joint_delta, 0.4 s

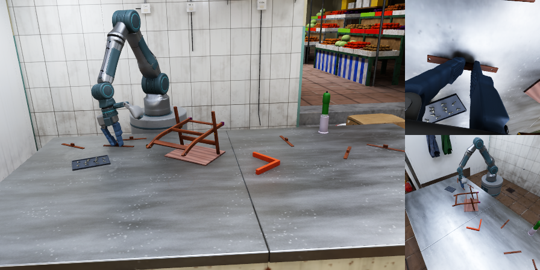R joints 24 28 118 20 37 -27, 476 -139 25, 5 20 -98, 22 95 21, 17. Torso joints 54. Base. Camera 1906 202 534, -95 3 -32, 4 100 -3

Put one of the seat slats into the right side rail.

R484417468466618514495
